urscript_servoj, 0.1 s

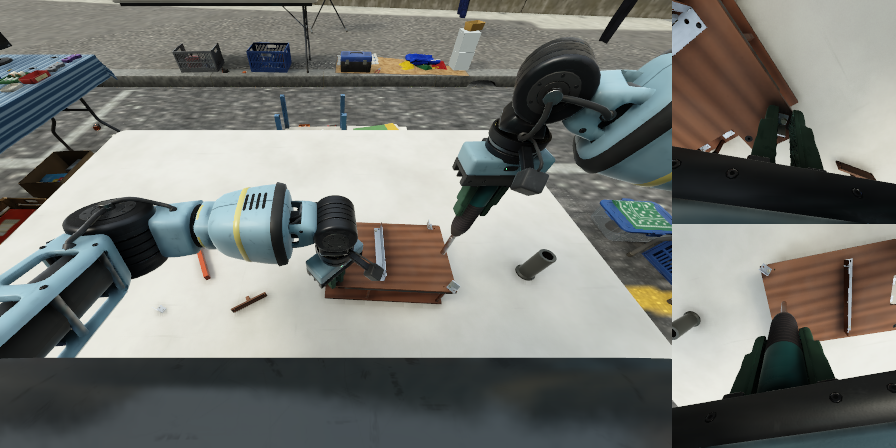R joints 109 51 -78 112 -86 101 62, 446 -243 289, -1 -1 -100, 0 100 -1, 32. L joints 90 14 -91 101 70 -88 129, 399 1 95, 0 0 -100, -67 74 0, 13. Torso joints 460. Base. Camera 156 0 610, 62 0 -78, 0 -100 0
servoj([1.8957, 0.8906, -1.3580, 1.9579, -1.5019, 1.7646, 1.0754]) # right
rq_move(180) # right
servoj([1.5734, 0.2529, -1.5948, 1.7666, 1.2195, -1.5288, 2.2544]) # left
rq_move(225) # left
set_torso([0.460])
set_base([0.000, 0.000, 0.0000])

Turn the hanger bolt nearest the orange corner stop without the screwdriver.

servoj([1.8964, 0.8920, -1.3561, 1.9593, -1.5004, 1.7640, 1.0752]) # right
rq_move(255) # right
servoj([1.5743, 0.2530, -1.5936, 1.7675, 1.2210, -1.5303, 2.2547]) # left
rq_move(255) # left
set_base([0.000, 0.000, -0.0001])
